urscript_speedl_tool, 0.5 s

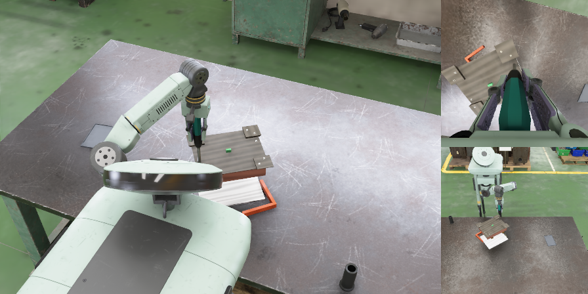R -91 1128 1251, 0 100 -1, -98 1 20, 27. Base. Camera 1448, -1 69 73, 100 1 0

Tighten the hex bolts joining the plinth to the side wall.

speedl(in_tool([0.000, 0.000, 0.000, 0.00, 0.01, 0.16]), a=5)
rq_move(255)
set_base([0.000, 0.000, 0.000])
